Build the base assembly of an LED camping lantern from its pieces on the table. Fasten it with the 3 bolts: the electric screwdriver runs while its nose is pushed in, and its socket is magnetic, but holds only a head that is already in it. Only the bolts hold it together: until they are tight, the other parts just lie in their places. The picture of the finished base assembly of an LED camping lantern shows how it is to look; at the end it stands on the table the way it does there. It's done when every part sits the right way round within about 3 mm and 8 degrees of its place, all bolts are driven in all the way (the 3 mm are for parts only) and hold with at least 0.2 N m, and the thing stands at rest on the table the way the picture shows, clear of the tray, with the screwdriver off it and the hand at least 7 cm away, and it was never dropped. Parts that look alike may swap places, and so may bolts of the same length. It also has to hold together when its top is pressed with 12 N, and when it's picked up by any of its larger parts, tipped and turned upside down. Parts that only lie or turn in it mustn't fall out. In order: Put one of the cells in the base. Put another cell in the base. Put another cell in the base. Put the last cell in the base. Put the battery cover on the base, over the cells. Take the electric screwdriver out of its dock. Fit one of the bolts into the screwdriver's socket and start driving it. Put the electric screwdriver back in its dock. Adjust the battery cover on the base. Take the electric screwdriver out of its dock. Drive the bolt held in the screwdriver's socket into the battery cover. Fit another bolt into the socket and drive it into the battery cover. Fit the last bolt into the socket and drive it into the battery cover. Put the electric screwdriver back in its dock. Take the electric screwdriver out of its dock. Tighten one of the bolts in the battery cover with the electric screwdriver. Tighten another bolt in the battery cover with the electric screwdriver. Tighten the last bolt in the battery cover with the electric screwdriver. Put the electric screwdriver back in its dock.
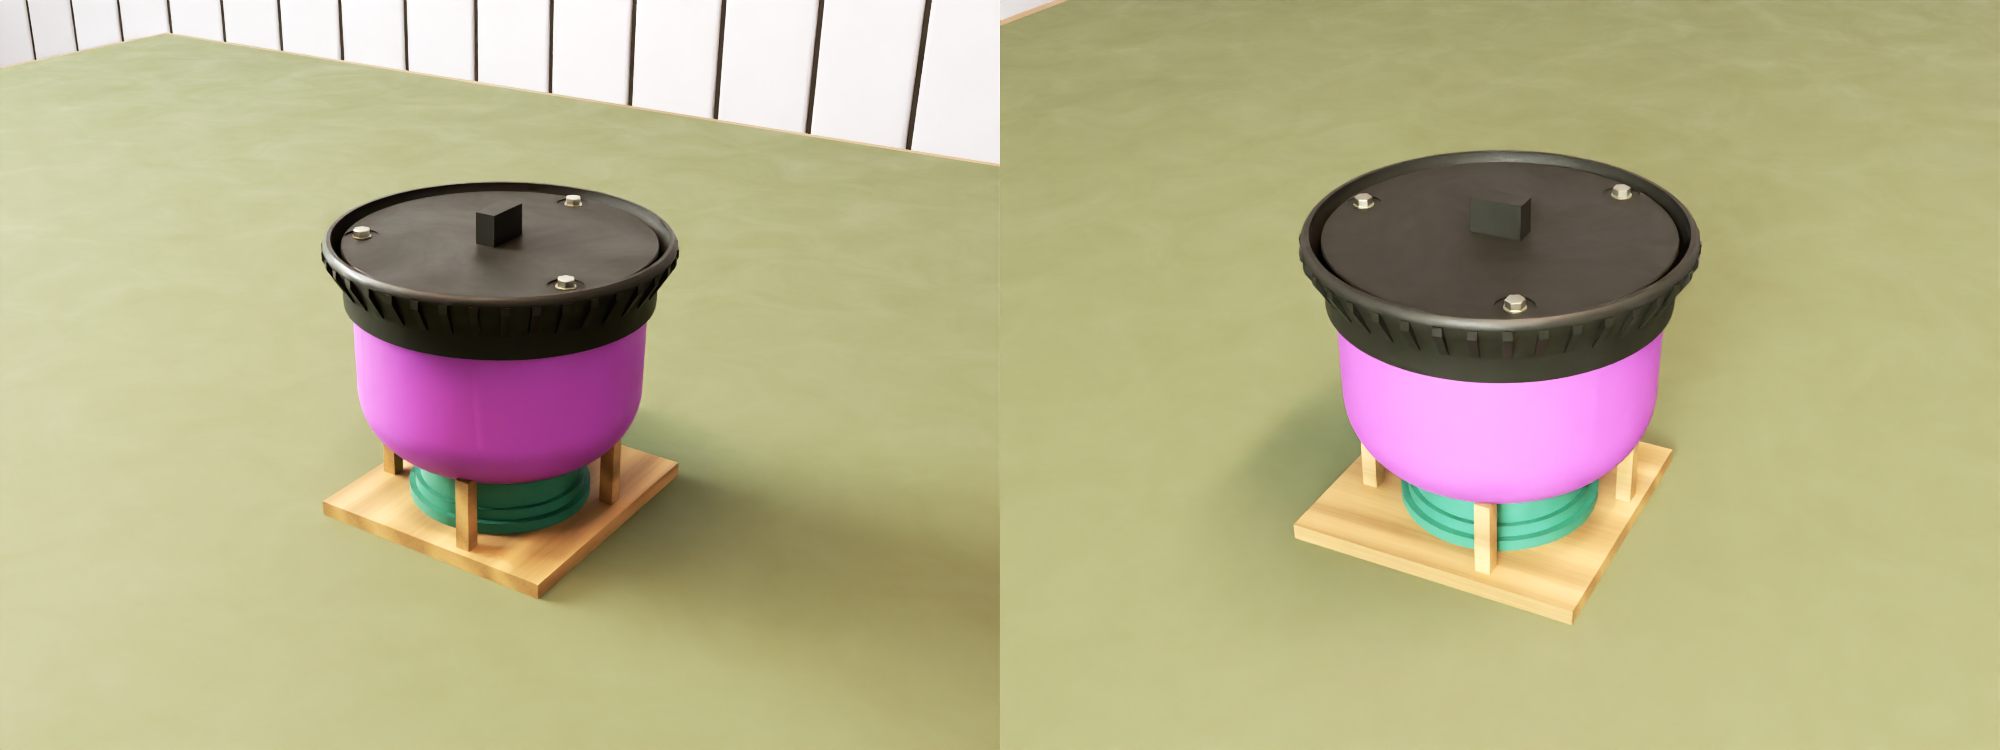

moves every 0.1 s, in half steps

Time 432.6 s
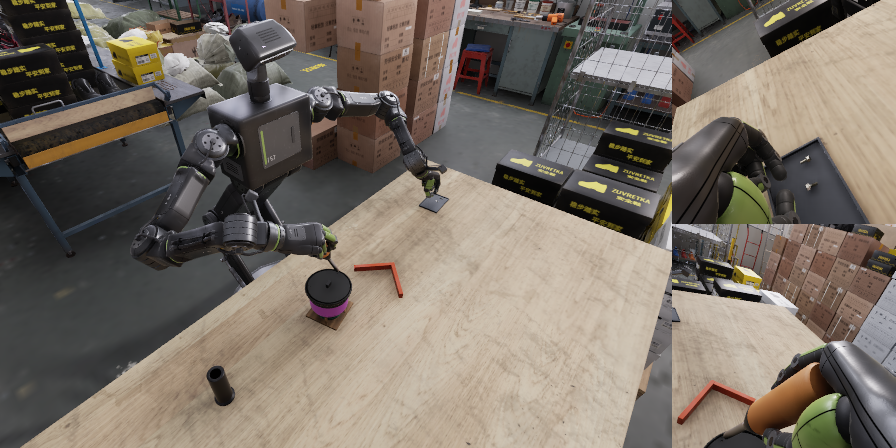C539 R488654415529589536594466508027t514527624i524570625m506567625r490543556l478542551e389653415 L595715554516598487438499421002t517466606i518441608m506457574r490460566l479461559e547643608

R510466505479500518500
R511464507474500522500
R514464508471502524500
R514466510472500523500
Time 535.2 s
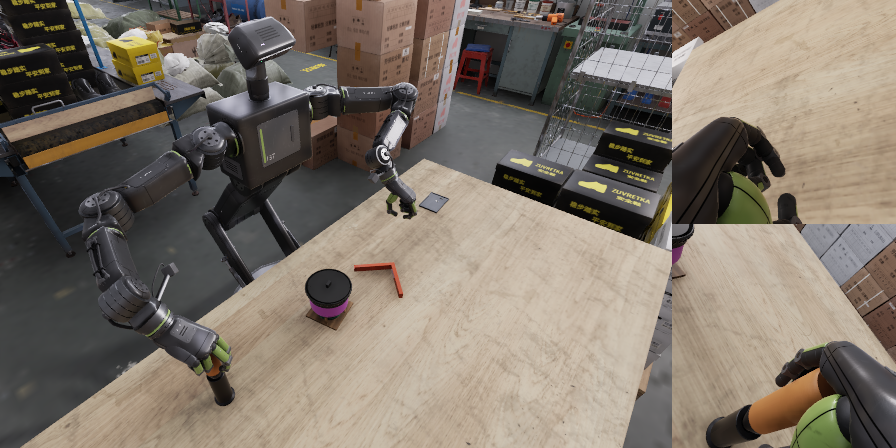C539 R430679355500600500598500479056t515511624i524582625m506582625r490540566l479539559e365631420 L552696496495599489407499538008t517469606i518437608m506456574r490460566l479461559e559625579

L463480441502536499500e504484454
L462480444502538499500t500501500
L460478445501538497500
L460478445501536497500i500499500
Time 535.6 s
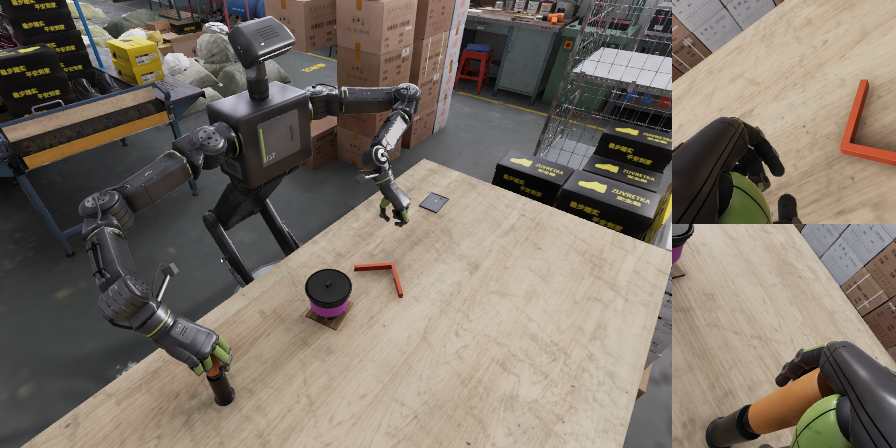C539 R430679355500600500598500479056t515511624i524582625m506582625r490540566l479539559e365630420 L542692482494600493424500565009t517470606i518436608m506456574r490460566l479461559e560622569

L459480443502536499500e498482449
L459482443500536500500t500501501
L462480444499536498500
L463480446499538498500t500501500i500499500e492482452
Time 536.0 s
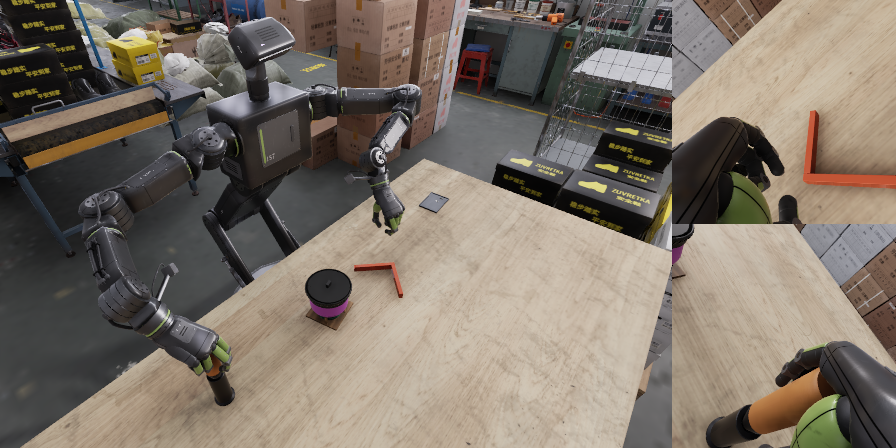C539 R430679355500600500598500479056t515511624i524582625m506582625r490540566l479539559e365631420 L534688469493600496444499583010t517471607i518435608m506456574r490460566l479461559e559619559

Re502500499 L461484446501538497500t500501500
L460486445501536497500t500501500
L461488446499536498500t500501500
L460480445499536498500t500501500i500499500e483484449
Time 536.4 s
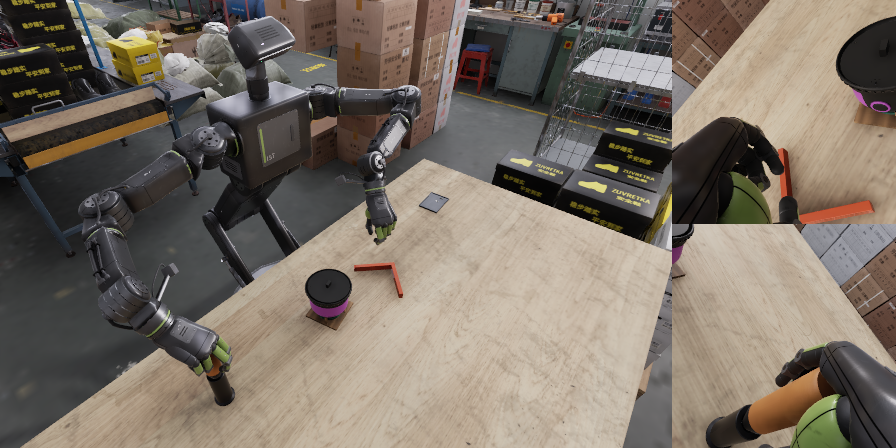C539 R430679355500600500598500479056t515511624i524582625m506582625r490540566l479539559e365631420 L525685456494600499470500595012t517472606i518434608m506456574r490460566l479461559e556616548

L460482445499536498500
L459484443499538498500t500501500
L459484443499538498500
L460484445499536498500t500501500i500499500e473494444
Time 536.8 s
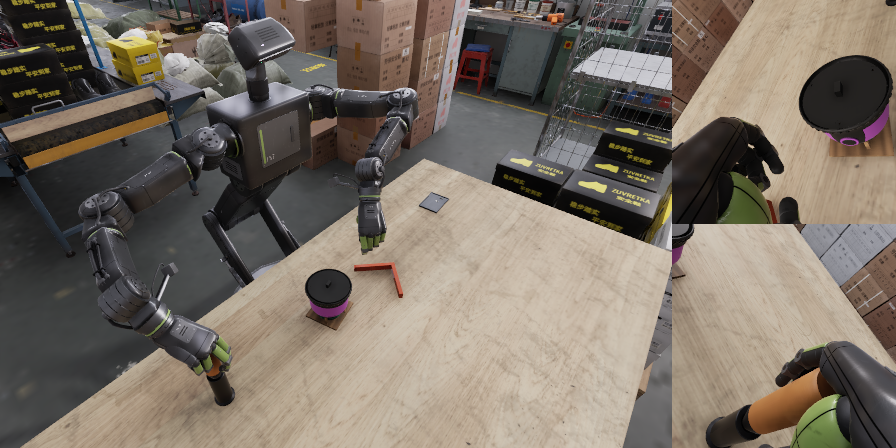C539 R430678355500600500598500479056t515511624i524582625m506582625r490540566l479539559e365631420 L516682444496600501497499600013t517473606i518433608m506456574r490460566l479461559e552614536

L460486445499536498500
L460486445497538497500t500501500
L458488445497538497500
L458492445499536496500t500501500
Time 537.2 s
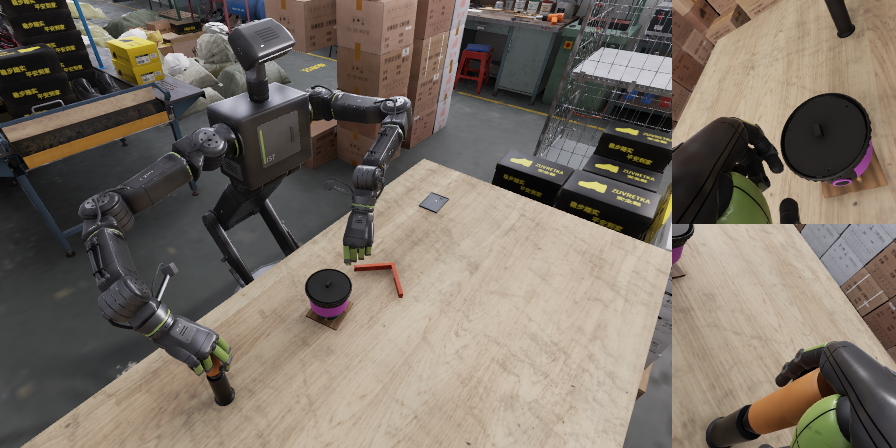C539 R430678355500600500598500479056t515511624i524582625m506582625r490540566l479539559e365631420 L507679431498600501525500597014t517474606i518432608m506456574r490460566l479461559e545616524

L460496445499536498500
L463496448497534499500i500499500e456530444
Re504496499 L469498456497530499500
L476498471497522497500
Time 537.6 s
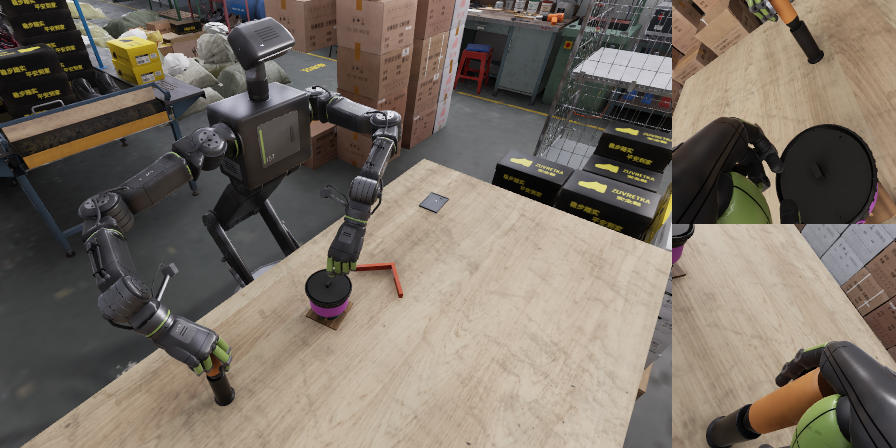C539 R430679355500600500598500479056t515511624i524582625m506582625r490540566l479539559e365631420 L500679421499600501545500589015t518474606i518432608m506456574r490460566l479461559e536622513

L489498489
hold
L501496504
hold
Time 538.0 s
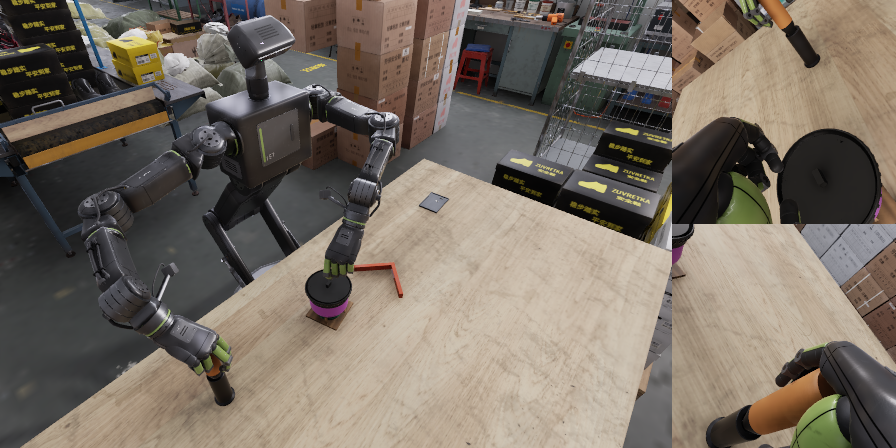C539 R430678355500600500598500479056t515511624i524582625m506582625r490540566l479539559e365630420 L499680419500600500549500587015t518474606i518431608m506456574r490460566l479461559e534623511

L499496503500500500500
hold
hold
hold
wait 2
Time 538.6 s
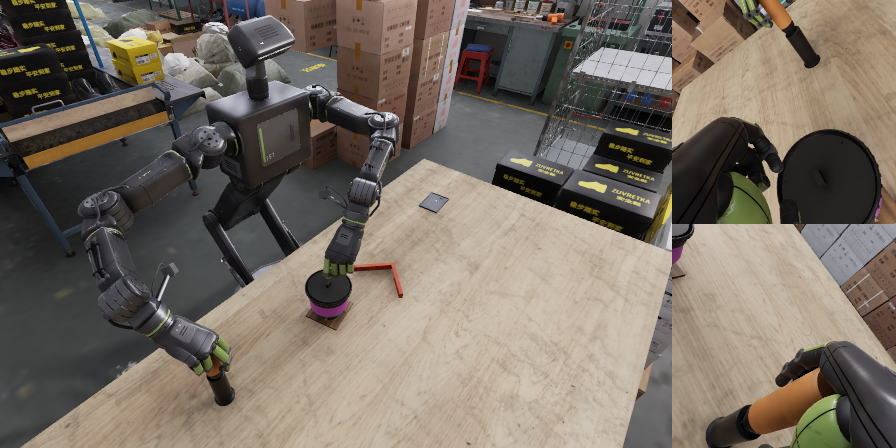C539 R430679355500600500598500479056t515511624i524582625m506582625r490540566l479539559e365630420 L499679419500600500549500587015t518474606i518431608m506456574r490460566l479461559e534623511

L494510502e494520496
Re503502497 L483526500500498500500e491536493
L474538499500496500500e488544490
Re502492499 L476532498498496501500e486538490
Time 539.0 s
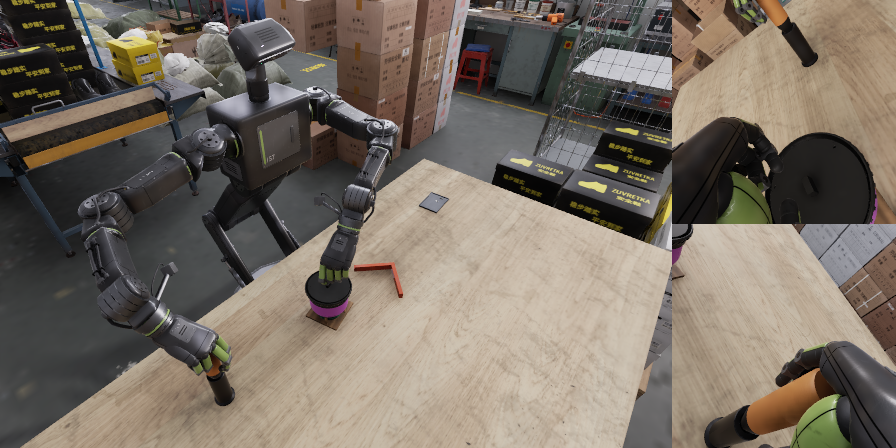C539 R430679355500600500598500479056t515511624i524582625m506582625r490540566l479539559e365631420 L495686418500600500547500588015t518474606i518431608m506456574r490460566l479461559e533628510

L482538503500496500500
L492524501
L498528505
L501518502
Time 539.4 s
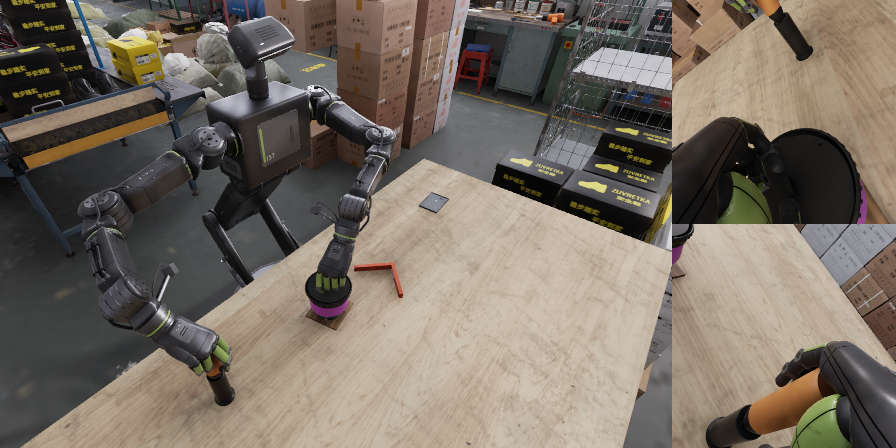C539 R430679355500600500598500479056t515511624i524582625m506582625r490540566l479539559e365631420 L494692418500600500546500589015t518474606i518431608m506456574r490460566l479461559e532633509

L501514502
hold
hold
Lt500495500i500505500
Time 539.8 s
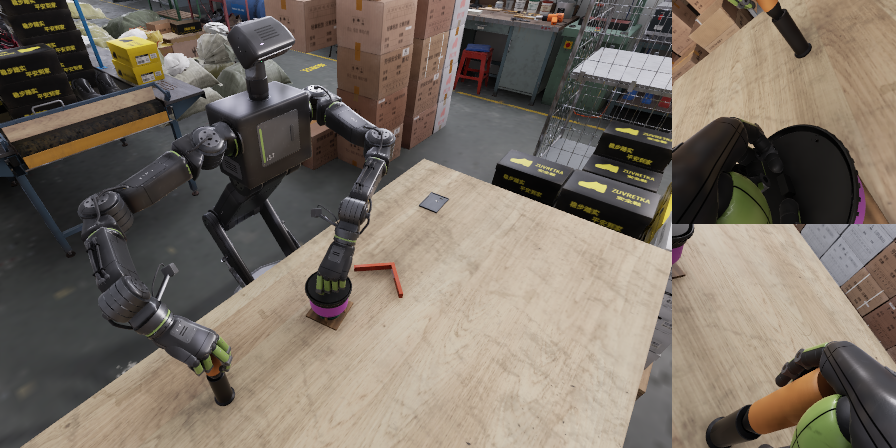C539 R430679355500600500598500479056t515511624i524582625m506582625r490540566l479539559e365630420 L494693418500600500546500589015t518474606i518431608m506456574r490460566l479461559e532635509

hold
Li500505500
Li501506500
Lt500499500
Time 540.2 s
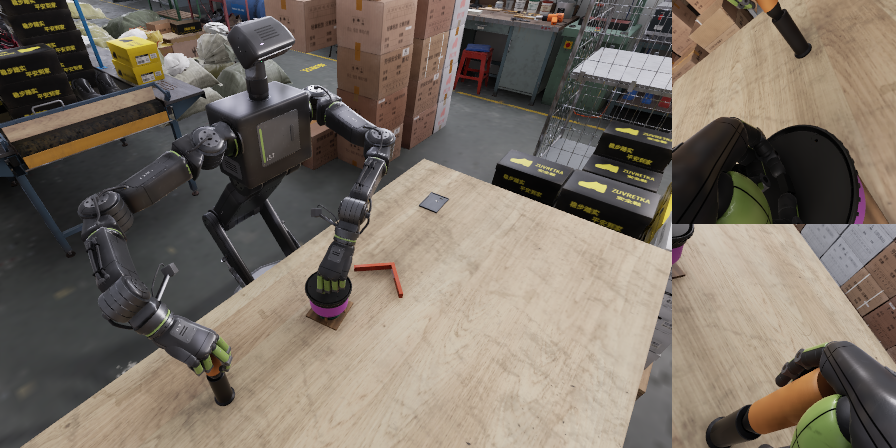C539 R430678355500600500598500479056t515511624i524582625m506582625r490540566l479539559e365630420 L494693418500600500546500589007t518469607i518438608m506456574r490460566l479461559e532635509

Lt500499500i501506500
Lt500501500i500501499
Lt500499499i500503498m500500499r500499499l500500499
Lm500500497r500500497l500500497
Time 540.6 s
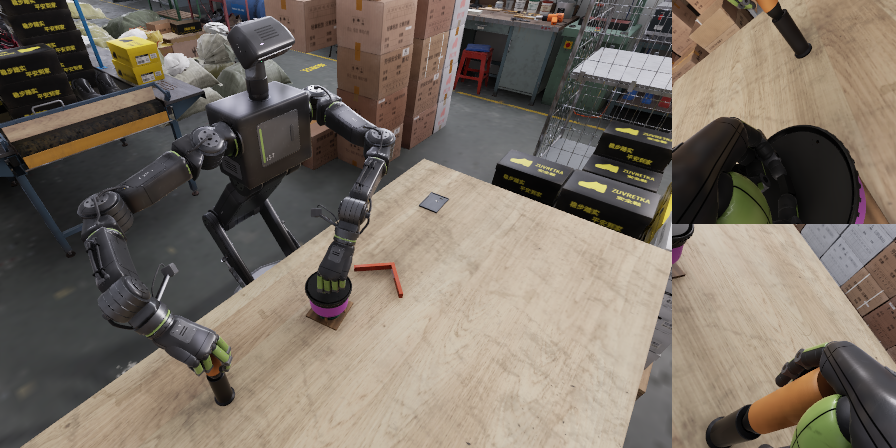C539 R430679355500600500598500479056t515511624i524582625m506582625r490540566l479539559e365630420 L494693418500600500546500589006t517469606i518440608m506456574r490460566l479461559e532635509

Lt500497499i500504499
Lm500500497r500500497
Lm500500497r500500497l500499498
Li501504498m500500497
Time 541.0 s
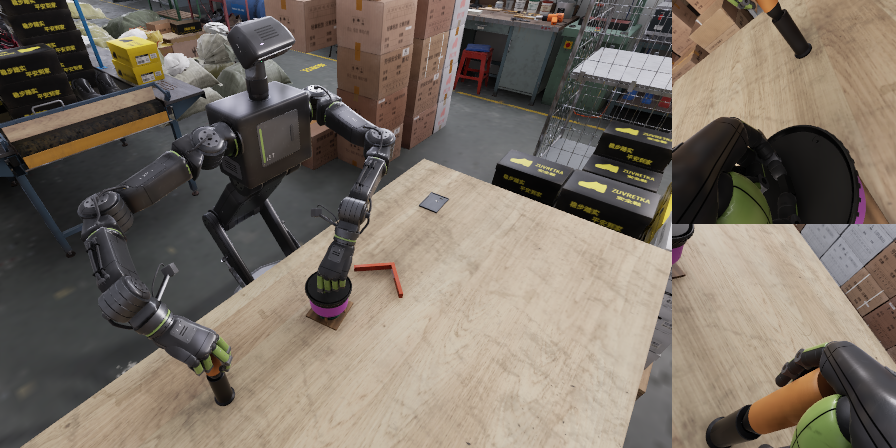C539 R430679355500600500598500479056t515511624i524582625m506582625r490540566l479539559e365630420 L494693418500600500546501589005t517468607i518440609m506456570r490460562l479460556e532635509

Lm500500497r500499498l500499498
hold
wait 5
L498496501500502500500
hold
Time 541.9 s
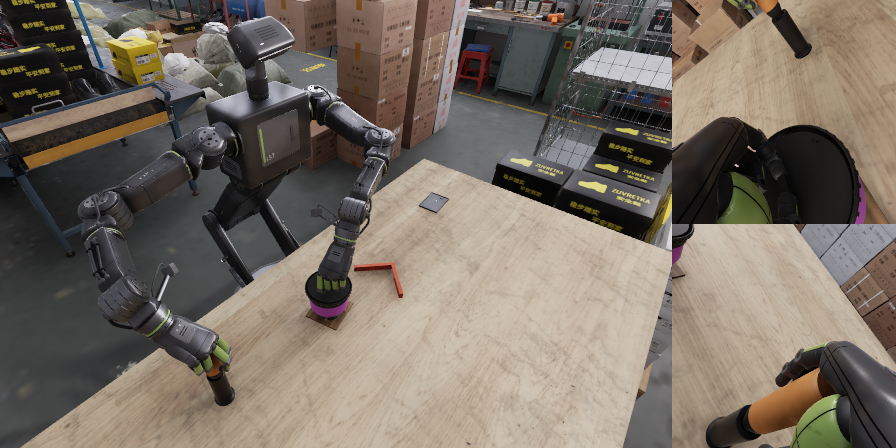C539 R430679355500600500598500479056t515511624i524582625m506582625r490540566l479539559e365631420 L494693418500600500547500588005t518468607i518440609m506456567r490459560l479460554e531635509

L499498503
L499500503
hold
L499500503
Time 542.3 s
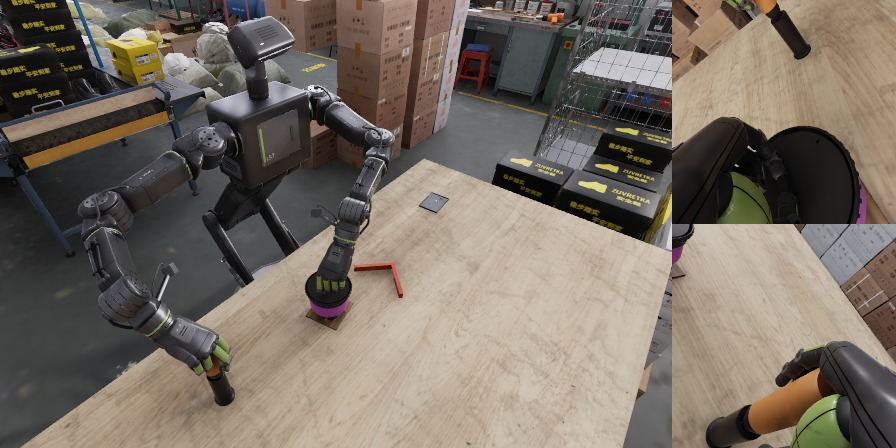C539 R430678355500600500598500479056t515511624i524582625m506582625r490540566l479539559e365630420 L494693417500600500547501588005t518468607i518440608m506456567r490459560l479460554e531635509

L499498503
hold
hold
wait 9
L501496502500502500500
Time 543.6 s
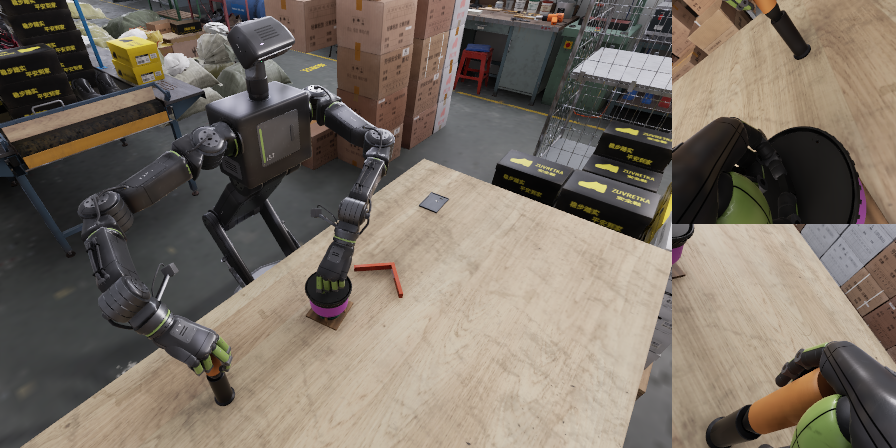C539 R430679355500600500598500479056t515511624i524582625m506582625r490540566l479539559e365631420 L493693417500600500547500588005t518468607i518440609m506456567r490459560l479460554e531635509

L503496501
L500498500
L498500501
L499500503
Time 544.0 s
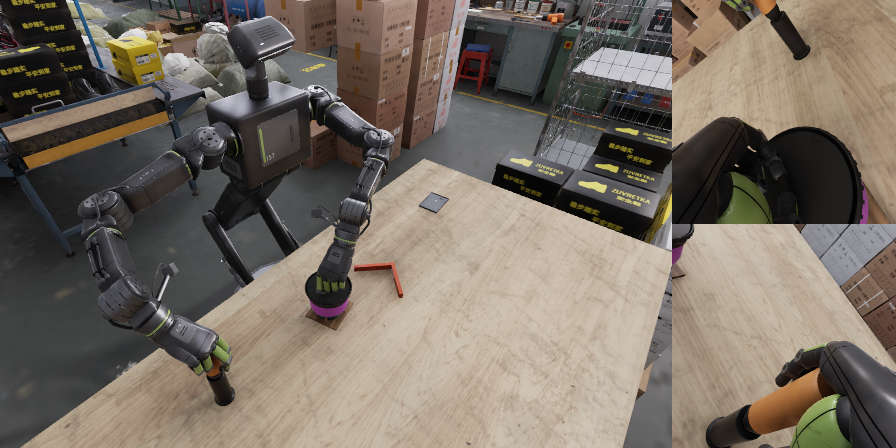C539 R430679355500600500598500479056t515511624i524582625m506582625r490540566l478539559e365631420 L494693417500600500548500588005t518468607i518440608m506456567r490459560l479459554e531635509

L501502504i501505498
hold
L499498503
Lt500498498
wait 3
L501498504
hold
hold
